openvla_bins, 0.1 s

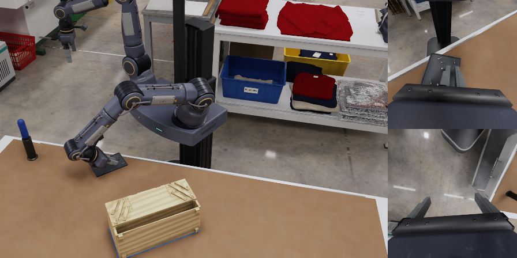R -609 -373 1879, -2 79 61, 7 61 -79, 110. L -356 144 1672, 53 28 80, 64 49 -59, 10. Base. Camera 1186, 2 -79 -62

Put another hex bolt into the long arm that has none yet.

128 128 128 128 128 128 255 129 128 128 128 128 128 23 128 128 128
